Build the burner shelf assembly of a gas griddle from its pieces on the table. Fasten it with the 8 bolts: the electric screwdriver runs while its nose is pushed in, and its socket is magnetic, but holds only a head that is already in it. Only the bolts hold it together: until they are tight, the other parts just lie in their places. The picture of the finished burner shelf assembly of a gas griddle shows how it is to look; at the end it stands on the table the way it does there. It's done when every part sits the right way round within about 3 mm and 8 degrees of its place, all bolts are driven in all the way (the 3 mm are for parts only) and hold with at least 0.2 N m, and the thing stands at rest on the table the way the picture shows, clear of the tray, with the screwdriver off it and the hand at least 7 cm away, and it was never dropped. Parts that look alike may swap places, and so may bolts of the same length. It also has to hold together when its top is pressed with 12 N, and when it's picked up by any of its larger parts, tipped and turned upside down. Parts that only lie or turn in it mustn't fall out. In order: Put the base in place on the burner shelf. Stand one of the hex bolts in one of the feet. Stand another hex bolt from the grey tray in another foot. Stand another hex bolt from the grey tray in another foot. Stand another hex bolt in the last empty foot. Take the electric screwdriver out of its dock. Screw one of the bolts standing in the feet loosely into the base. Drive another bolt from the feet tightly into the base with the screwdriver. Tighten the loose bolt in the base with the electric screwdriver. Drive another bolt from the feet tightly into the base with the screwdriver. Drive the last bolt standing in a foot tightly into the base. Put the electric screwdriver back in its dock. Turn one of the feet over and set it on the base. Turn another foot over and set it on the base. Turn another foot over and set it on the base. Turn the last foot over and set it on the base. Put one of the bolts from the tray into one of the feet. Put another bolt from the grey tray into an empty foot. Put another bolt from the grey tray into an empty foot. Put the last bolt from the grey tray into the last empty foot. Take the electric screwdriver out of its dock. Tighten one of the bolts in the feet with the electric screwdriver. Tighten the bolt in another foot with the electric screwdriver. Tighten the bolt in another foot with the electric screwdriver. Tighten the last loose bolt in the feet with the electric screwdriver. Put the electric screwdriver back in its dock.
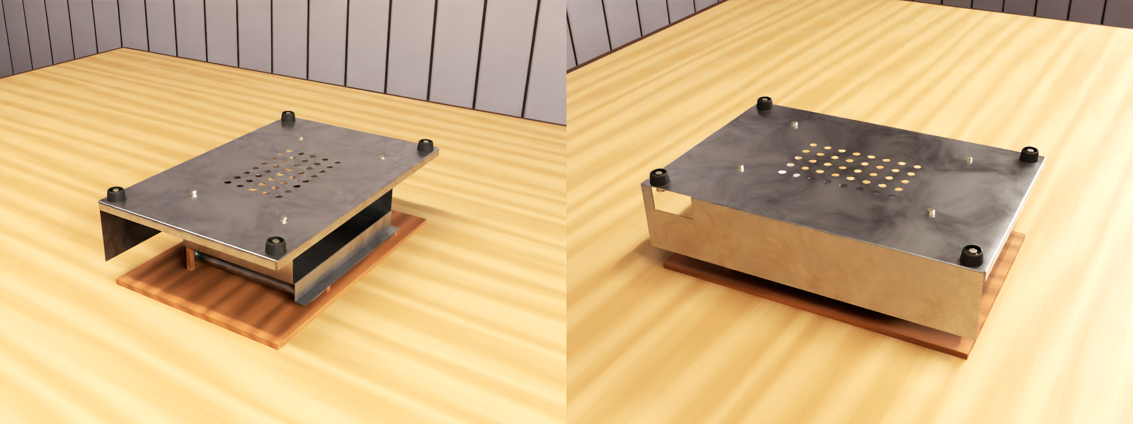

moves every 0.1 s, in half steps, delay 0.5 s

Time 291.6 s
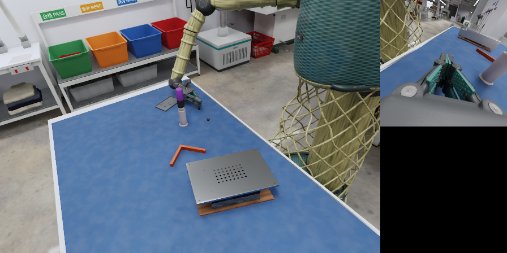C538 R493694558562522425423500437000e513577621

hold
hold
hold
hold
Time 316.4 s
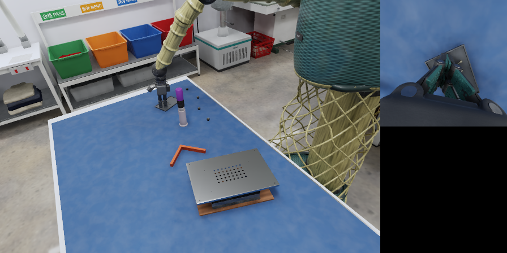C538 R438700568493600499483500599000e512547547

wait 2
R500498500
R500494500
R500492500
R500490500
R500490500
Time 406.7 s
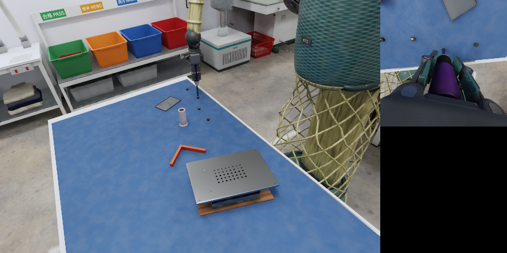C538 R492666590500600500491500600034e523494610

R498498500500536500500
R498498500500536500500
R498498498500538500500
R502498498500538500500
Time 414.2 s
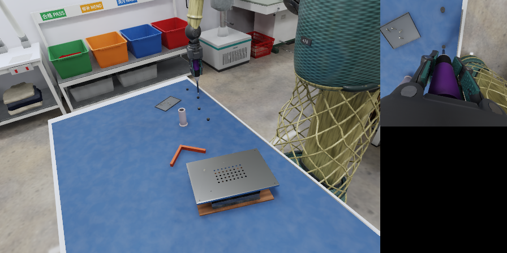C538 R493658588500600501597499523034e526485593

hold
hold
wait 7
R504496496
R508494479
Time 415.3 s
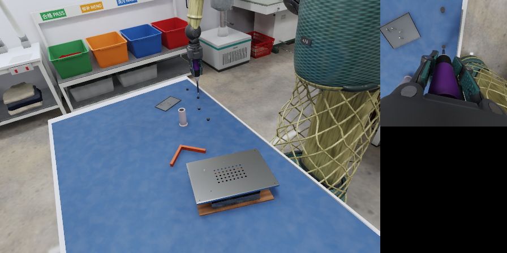C538 R493658588500600501597499523034e526485593

R514492456500496500500
R522488434500490500500
R526486415500484500500
R529484407500476500500
R531484405498466500500
R531484405498456500500
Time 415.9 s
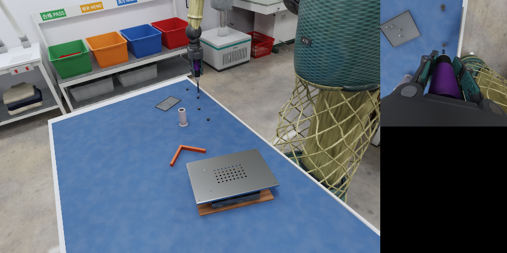C538 R494658583500600501597499524034e526484589

R531484403498448498500
R530484401500442498500
R530486401500440500500
R531486403498442500500
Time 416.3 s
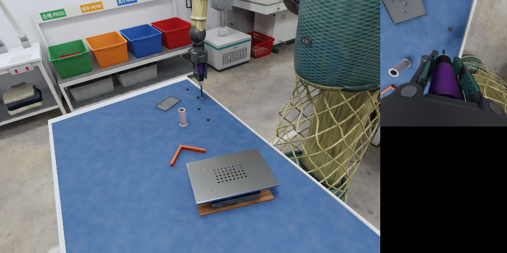C538 R500656566500600501593500538034e526482577

R533484402498442498500
R531484403498440498500
R529484403498442498500
R528484401498442498500
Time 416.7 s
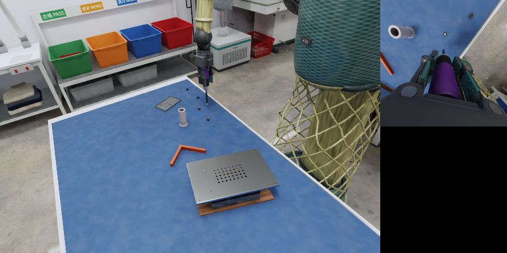C538 R506653545500600501570499571034e529479563

R529484403498442500500
R529484405498442500500
R531482403498442498500
R531484403498442498500
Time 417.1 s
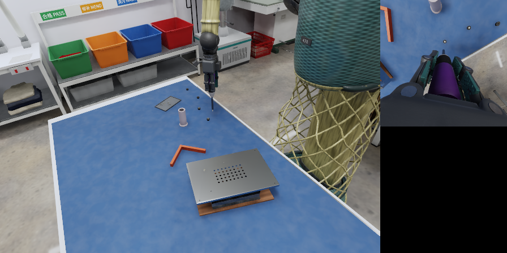C538 R513650524500600501533499595034e532477552

R531488403498442500500
R530488401498442500500
R530486399498442498500
R531486403498442498500
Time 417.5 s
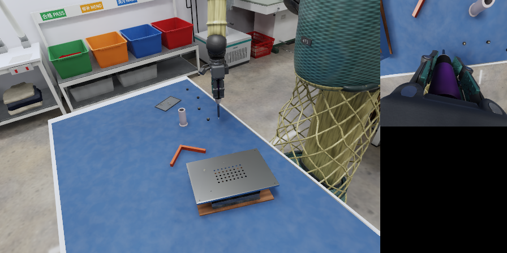C538 R520647500501600501483499599034e533479546

R529486405498444498500
R531484403498444500500
R531484403498448500500
R531484403498454500500
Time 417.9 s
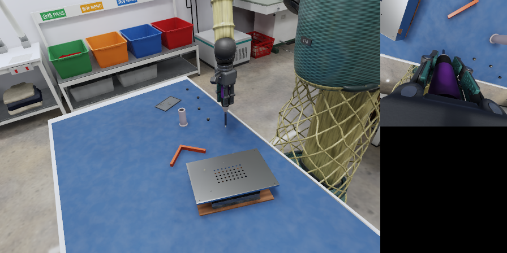C538 R526645481501600501447500585034e531482542

R529486405498464500500
R529488407498474498500
R527488411498482498500
R523488425
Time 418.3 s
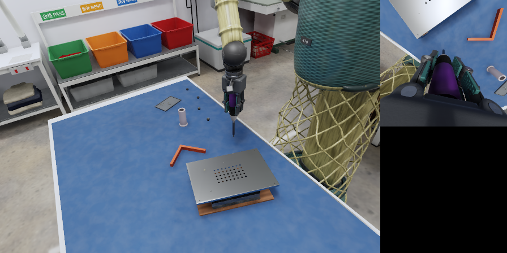C538 R533641457501600501413500550034e525492534

R518492440500498502500
R514502462
R506512481498500500500
hold
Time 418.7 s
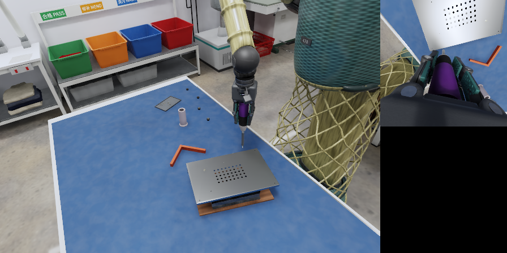C538 R538639438502600501405501532034e525498525

R498500500
R500496500500500500500
hold
hold
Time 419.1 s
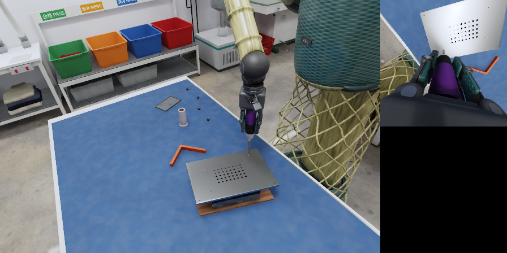C538 R542639427501600501404501529034e528501516

hold
hold
hold
hold
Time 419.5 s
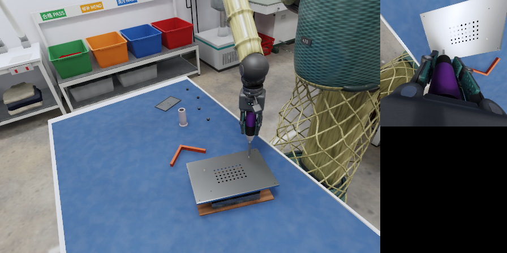C538 R542640426501600500404501529034e527502515

hold
hold
hold
hold
R500502498
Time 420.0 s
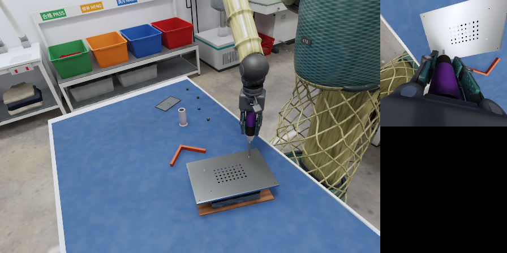C538 R541640427501600500404501529034e527502515

R500514496498500502500
R499520494498500504500
hold
hold
hold
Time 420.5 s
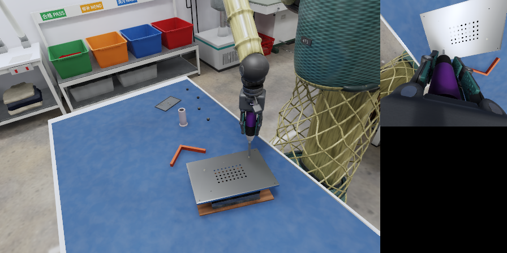C538 R541640426501600500404501529034e527502515

hold
R500498500
hold
hold
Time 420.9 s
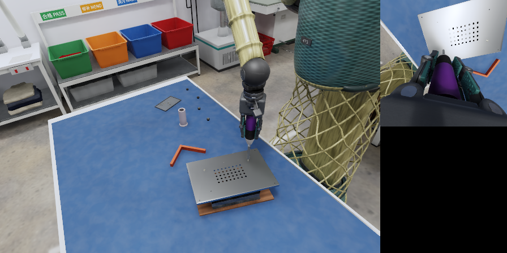C538 R541644425500600500404500529034e528503512

R502500500
hold
R502500500
R500500500
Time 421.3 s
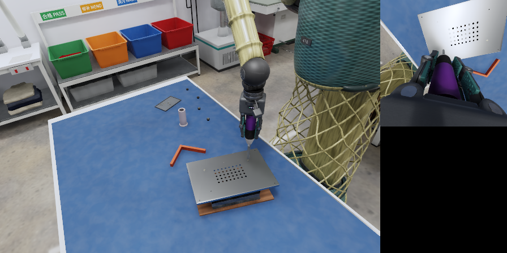C538 R541644426500600500404500529034e528503512

R500500502
R500500502
R498500500
R500500498
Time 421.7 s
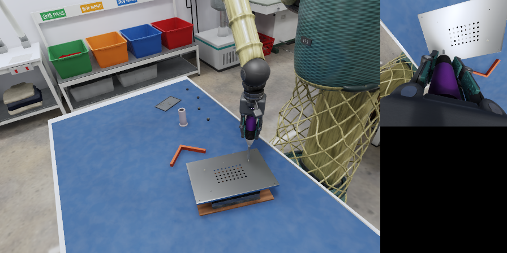C538 R541644425500600500404500529034e528504512

R500502498
R502502498
R502500500
R502500502
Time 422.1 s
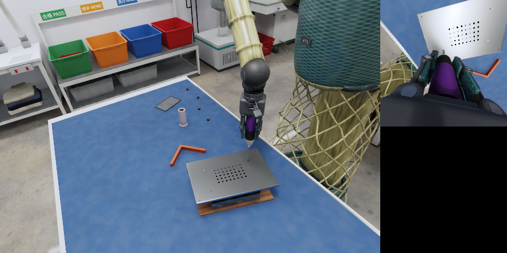C538 R541645426500600500404500529034e528504512

hold
R500500502
hold
R500502500
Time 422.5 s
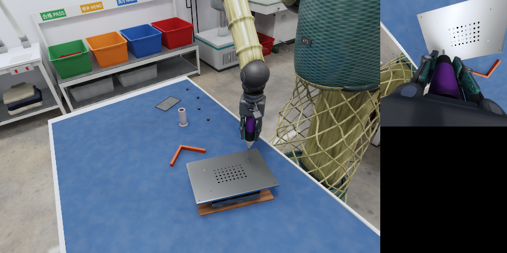C538 R541646425500600500404500529034e528505511

hold
R500500500
hold
hold
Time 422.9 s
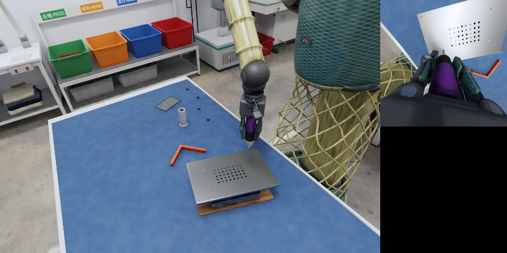C538 R541646425500600499404500529034e528504511

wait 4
Re521484484
hold
R504500498
hold
R502500500
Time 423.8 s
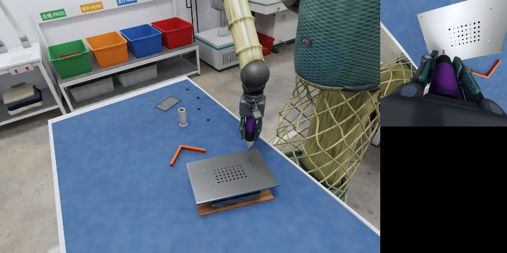C538 R541646425500600500404500529034e528505511

hold
R502500502
R498498502
R496500500
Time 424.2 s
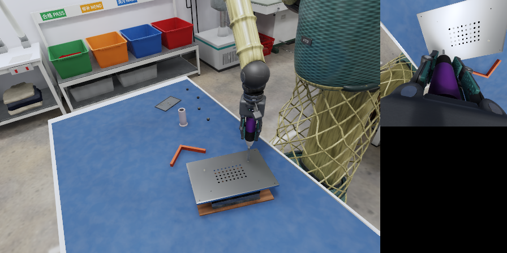C538 R542646425499600500404499529034e531502509

R496500498
R500500496
R501500494
R506500495
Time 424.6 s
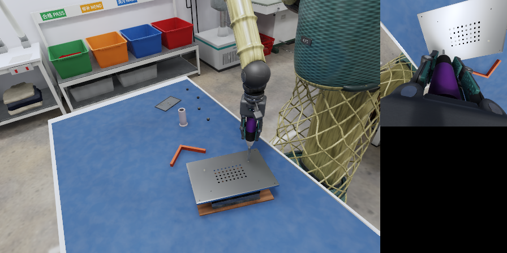C538 R542646425499600500404499529034e531502509

R506500499
R504500504
R503500506
R498500504
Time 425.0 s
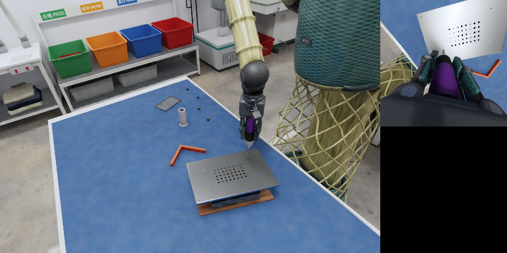C538 R541646425500600500404500529034e531503509

R496500502
R496500500
R498500498
hold
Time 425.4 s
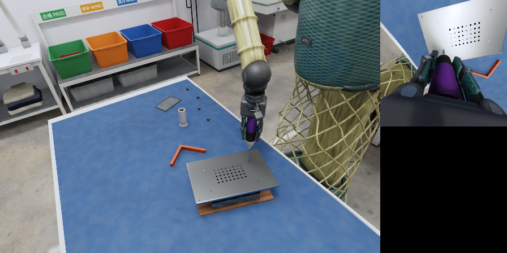C538 R542646425499600499404499529034e531502509

R502500498
hold
hold
hold
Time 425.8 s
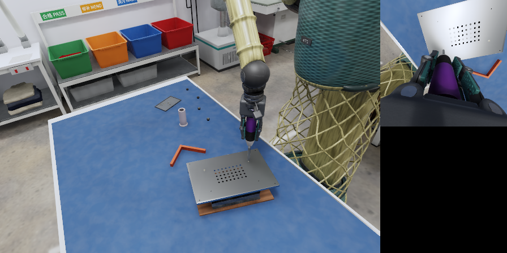C538 R542646426500600499404500529034e530502510

hold
hold
Re508496495
hold
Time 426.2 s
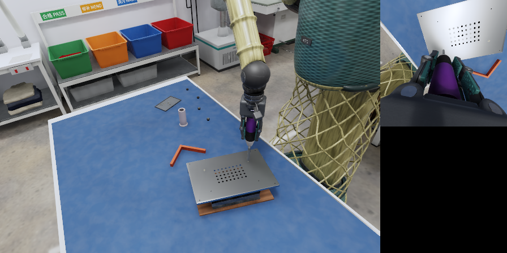C538 R542646425500600500404500529034e531502509

hold
R502504500
R500506500
R500504500
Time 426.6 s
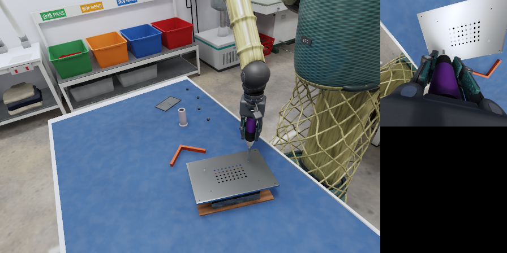C538 R542646425500600500404500529034e531503509

R500504500
R500506500
R500506500
R500506500
